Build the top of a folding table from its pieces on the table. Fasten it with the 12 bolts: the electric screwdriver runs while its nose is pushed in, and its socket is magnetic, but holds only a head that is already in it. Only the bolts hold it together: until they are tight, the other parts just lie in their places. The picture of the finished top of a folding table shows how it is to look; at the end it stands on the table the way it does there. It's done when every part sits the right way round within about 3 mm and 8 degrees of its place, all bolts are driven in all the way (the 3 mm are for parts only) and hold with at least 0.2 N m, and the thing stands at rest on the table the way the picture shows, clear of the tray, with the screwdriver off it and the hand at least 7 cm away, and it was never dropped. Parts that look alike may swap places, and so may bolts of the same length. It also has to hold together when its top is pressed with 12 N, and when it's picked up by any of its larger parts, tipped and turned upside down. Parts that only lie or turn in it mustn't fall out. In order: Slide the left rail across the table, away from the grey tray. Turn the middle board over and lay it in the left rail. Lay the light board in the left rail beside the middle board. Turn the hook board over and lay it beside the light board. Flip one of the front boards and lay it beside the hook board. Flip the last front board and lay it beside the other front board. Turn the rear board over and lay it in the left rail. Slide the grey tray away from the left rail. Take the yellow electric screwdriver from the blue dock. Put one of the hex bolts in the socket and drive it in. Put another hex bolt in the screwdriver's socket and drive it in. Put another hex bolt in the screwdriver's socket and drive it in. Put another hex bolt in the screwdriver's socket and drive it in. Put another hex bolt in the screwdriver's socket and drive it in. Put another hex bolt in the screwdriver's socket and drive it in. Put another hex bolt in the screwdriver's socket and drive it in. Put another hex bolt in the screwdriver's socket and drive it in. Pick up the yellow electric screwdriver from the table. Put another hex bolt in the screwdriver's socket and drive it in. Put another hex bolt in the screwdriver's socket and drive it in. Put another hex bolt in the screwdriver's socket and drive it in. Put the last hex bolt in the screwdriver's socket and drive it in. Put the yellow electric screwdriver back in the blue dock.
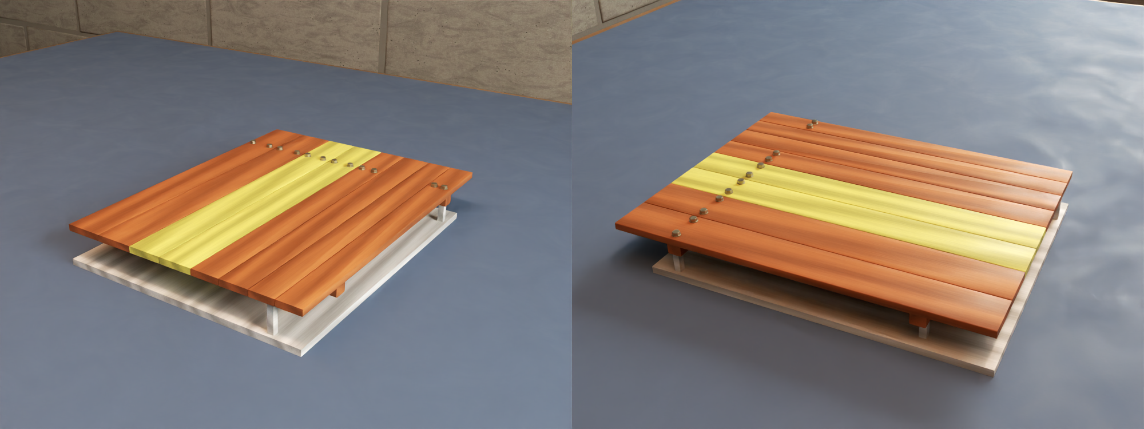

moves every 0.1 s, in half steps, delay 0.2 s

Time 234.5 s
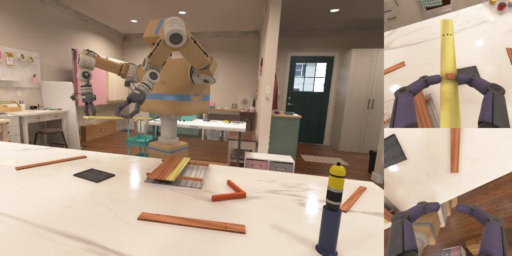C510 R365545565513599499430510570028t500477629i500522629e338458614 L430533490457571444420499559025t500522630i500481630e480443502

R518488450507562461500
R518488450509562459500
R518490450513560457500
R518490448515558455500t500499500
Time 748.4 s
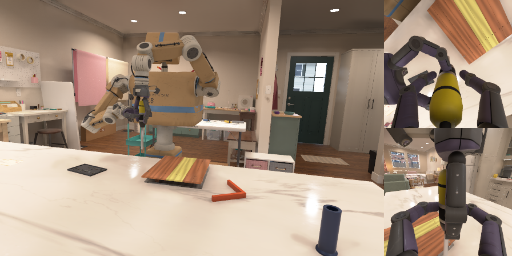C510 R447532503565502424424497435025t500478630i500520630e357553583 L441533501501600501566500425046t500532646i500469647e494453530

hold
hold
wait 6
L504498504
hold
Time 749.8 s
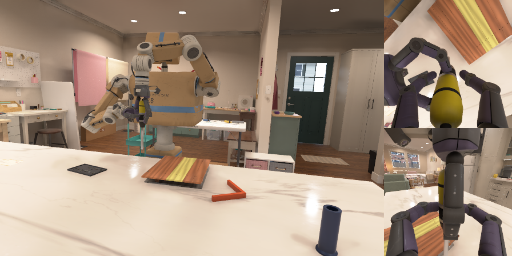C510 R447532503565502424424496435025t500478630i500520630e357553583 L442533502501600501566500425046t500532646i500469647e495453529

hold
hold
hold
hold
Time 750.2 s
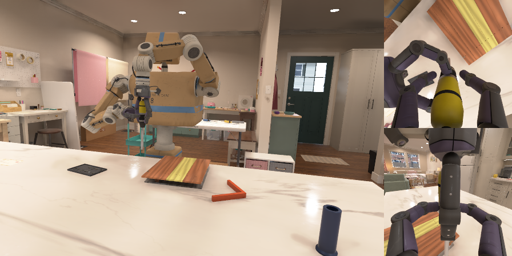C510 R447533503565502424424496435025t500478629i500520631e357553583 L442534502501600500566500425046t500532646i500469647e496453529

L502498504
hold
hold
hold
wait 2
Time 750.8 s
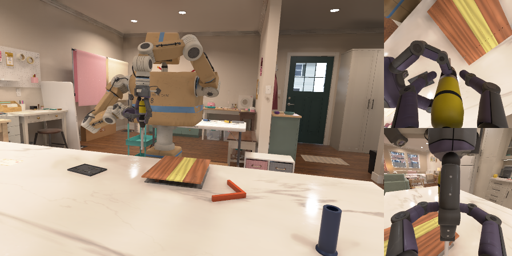C510 R447533503565502424424496435025t500478629i500520630e357553583 L442534503501600500566500425046t500532646i500469647e496453529

hold
hold
hold
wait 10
Lt500495500i500505500
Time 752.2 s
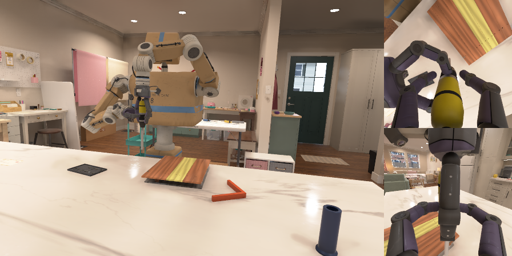C510 R447533503565502424424496435025t500478629i500520630e357553583 L442534503501600500566500425046t500532646i500469647e496453529

hold
Li500505500
Lt500496500i500505500
Lt500496500i500505500
Lt500496500i500505500
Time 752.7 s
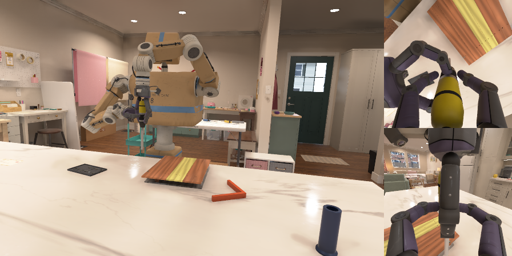C510 R447533503565502424424496435025t500478629i500520630e357553583 L442534503501600500566500425036t500527646i500474647e496453529

Lt500501500i500505500
Lt500501500i500502500
Lt500493498i500510497
Lt500483495i500522491
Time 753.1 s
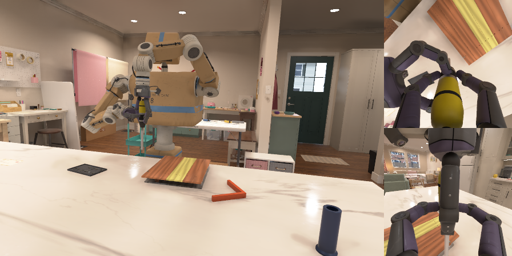C510 R447533503565502424424496435025t500478629i500520631e357553583 L442534503501600500566500425030t500525646i500478647e496453529

Lt500475490i500533483
hold
Lt500476490i500534483
hold
hold
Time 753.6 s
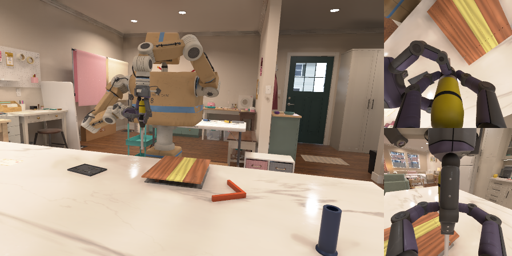C510 R447532503565502424424496435025t500478629i500520631e357553583 L442534503501600500566500425026t500522645i500480646e496453529

Ri500478488
hold
hold
hold
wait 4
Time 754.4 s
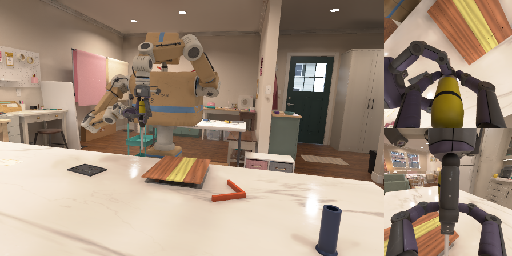C510 R447532503565502424424496435025t500478629i500520631e357553583 L442534503501600500566500425025t500522645i500480646e496453529

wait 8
Rt500512494i500480489
Rt500505498i500490496
Rt500499500i500500501
Rt500497500i500502500 Li500533484
Rt500496500i500504500
Rt500490502i500511499
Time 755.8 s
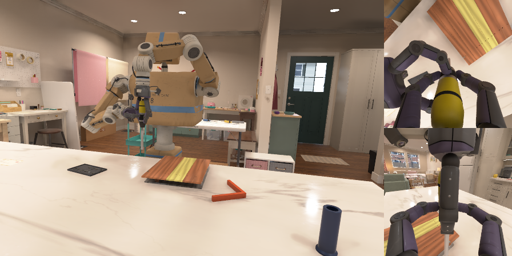C510 R447532503565502424424496435028t500476629i500521632e357553583 L442534502501600500566500425025t500522646i500480646e496453529

Rt500490502i500511499
Rt500495501i500507500
Rt500500499i500502500
Rt500502499
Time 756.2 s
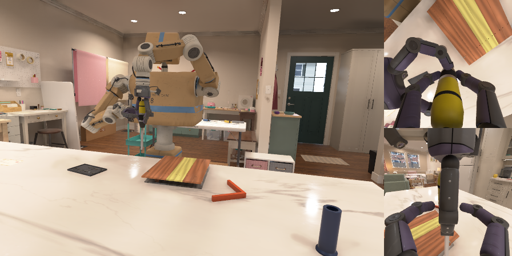C510 R447532503565502424424497435045t500468631i500529631e357553583 L442534503501600500566500425025t500522645i500480646e496453529

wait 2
R498498506
R491498515 L502494502
R482496525 L502492502
R473496538 L502490502
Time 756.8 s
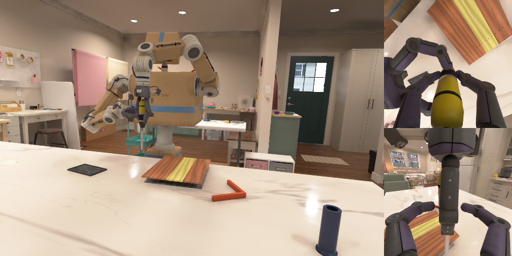C510 R447532503565502424424497435047t500468630i500531631e357553583 L442534503501600500566500425025t500522645i500480646e496453529

R465496547 L502488502
R465496547 L502486502
R471496538 L502488502
R480498526 L504492502
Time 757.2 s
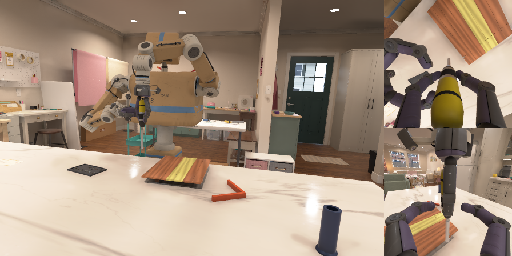C510 R441532510565502424424496435047t500468630i500531631e350552590 L442533502501600500566500425025t500522645i500480646e496452530

R491498515
R498498506
hold
L502496504
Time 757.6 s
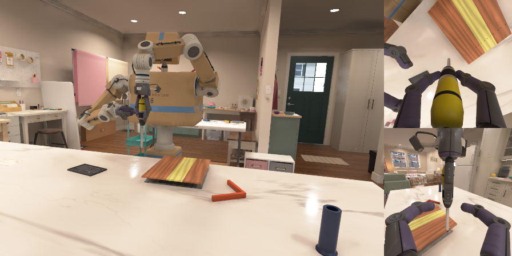C510 R436532516565502424424497435047t500468630i500531631e345550596 L442531502501600500566500425025t500522645i500480646e496452530

hold
hold
hold
hold
hold
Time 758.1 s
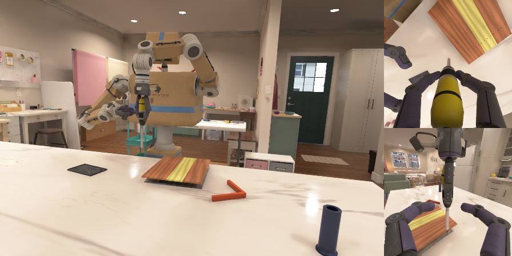C510 R436532516565502424424497435047t500468630i500531631e345550597 L442532503501600500566500425025t500522645i500480646e495452530

hold
hold
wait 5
R504504502 L502500502e496512494
R504518502e510526505 L502514502e495536484
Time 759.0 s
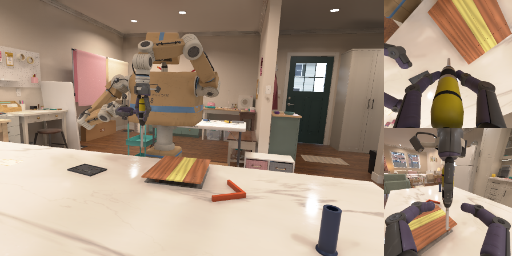C510 R436532516565502424424497435047t500468630i500531631e345550596 L442532503501600500566500425025t500522645i500480646e495452530

R502534502e517552511 L504532502e496562478
R502542500e521568510 L504542502e495574480
R502540500e521564506 L502540502e493570482
R502530502e517550507 L502530504e493556486
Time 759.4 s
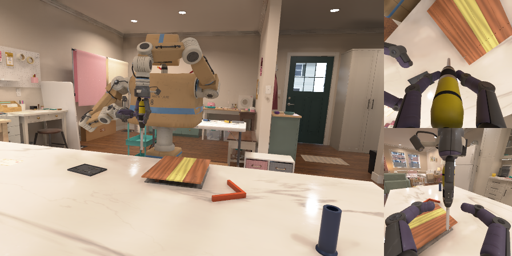C510 R436537516565502424424497435047t500468630i500531631e347556598 L442536503501600500566500425025t500522645i500480646e495459527

Re514532505 L504514504
hold
hold
hold
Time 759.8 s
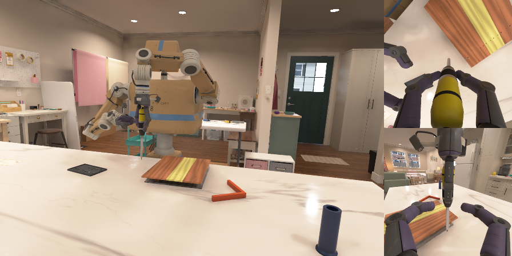C510 R436543516565502424424497435047t500468630i500531631e351567600 L442543502501600500566500425025t500522645i500480646e495470524

R502500502
hold
hold
hold
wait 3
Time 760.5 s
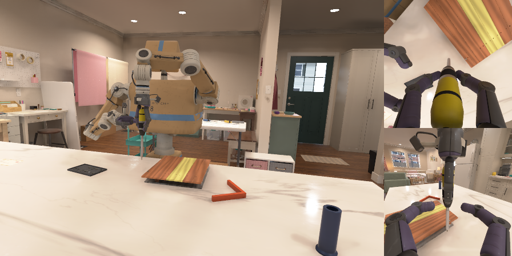C510 R436543516565502424424497435047t500468630i500531631e351567600 L442543502501600500566500425025t500522645i500480646e495470524

hold
hold
hold
hold
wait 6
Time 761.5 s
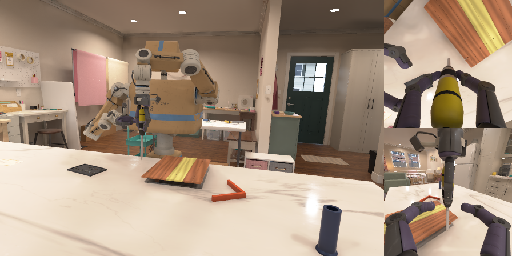C510 R436543516565502424424497435047t500468630i500531631e351567600 L442543503501600500566500425025t500522645i500480646e495470524

hold
hold
hold
hold
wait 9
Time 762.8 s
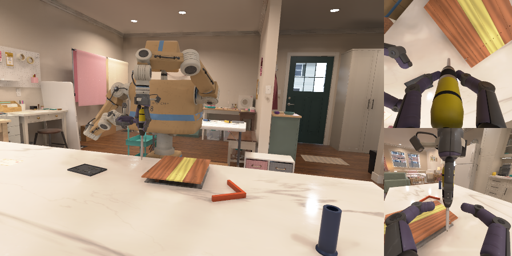C510 R436543516565502424424497435047t500468630i500531631e351567600 L442543503501600500566500425025t500522645i500480646e495470524

hold
hold
hold
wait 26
R502498502498498502500t500502500i500496500
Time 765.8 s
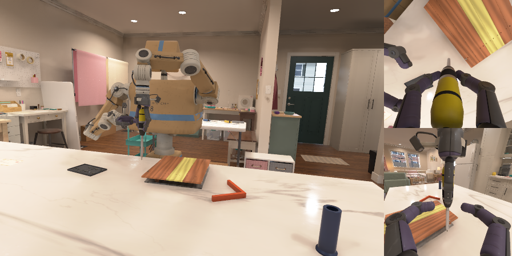C510 R436543516565502424424497435047t500468630i500531631e351567600 L442543503501600500566500425025t500522645i500480646e495470524

R496504500496492506500t500511500i500488500 L506496498
R484512499495484512500i500488500 L509496489500496500500
R466524497490470523500t500513500i500488500 L516498477500492500500e502496502
R449536494485456535500t500509500i500488500 L524500466502490500500
R435548493483442547500i500495500 L531500456502488500500e502494502
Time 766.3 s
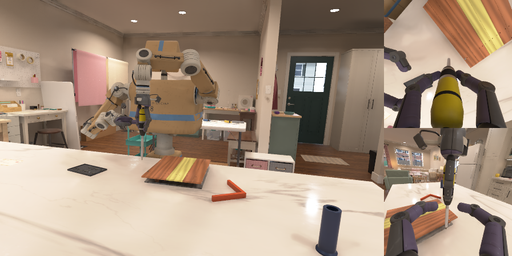C510 R434545516569503428428491431030t500476630i500523631e346564599 L443543501501600500567500425025t500522645i500480646e495470524

R423558492484434559500t500505500i500494500 L534500449502486500500e498492504
R417558492489434565500t500497499i500495498 L534496451500486500500
R417556490493436571500t500502496i500487493 L531496456500488500500t500476490e492502503
R425554492498444574500t500508494i500482489 L524498470500492500500
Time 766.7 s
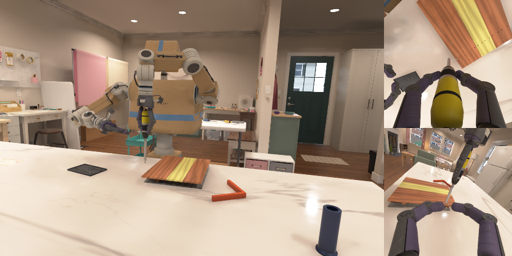C510 R420556514588522457467464413011t500486630i500514631e332545591 L448544492501600502573501432025t500522645i500480646e496469524

R425556494500450580500t500509495i500487492e534372387 L519496481500494500500
R428558497504460582500t500501503i500508505e545370404 L511498491
R429560495506472584500e556384420
R438566497508486582500e567408429 L504496504e488506503
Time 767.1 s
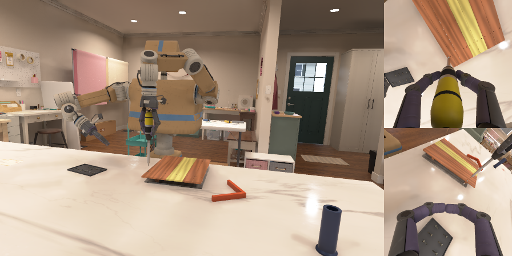C510 R401570512575565491526459413000t500489627i500502625e333522569 L453544483501600503578501437025t500522645i500480646e496469524

R446566498508496576500e576434438 L504496504
R464554499505500562500
R478548500501504544500e559490461
R490532501500504526500 Le490508505
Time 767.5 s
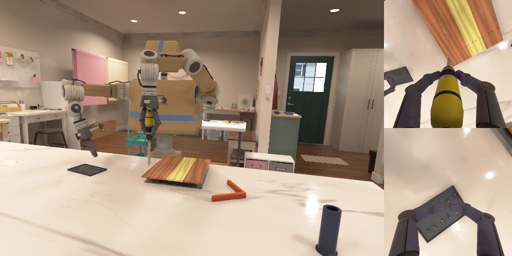C510 R386583511530595503552486416005t500489630i500510630e345502556 L453543483501600503578501437025t500522645i500480646e496469524

R498516502499502514500e525494486 Le488512507
R502510504 Le487520511
Le487518511
Li500533485e487518511
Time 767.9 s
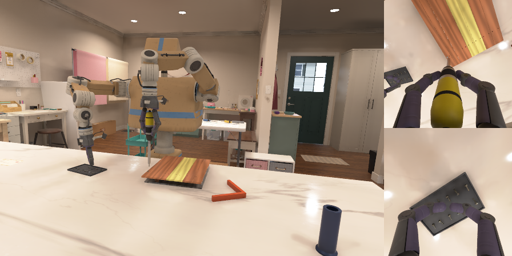C510 R382590511510599504552498415005t500489630i500510630e353501551 L453544483501600503578501437025t500522645i500480646e496468523

Le487518511
Le487518511
Li500533484e487518511
Le487518511
Le487518511
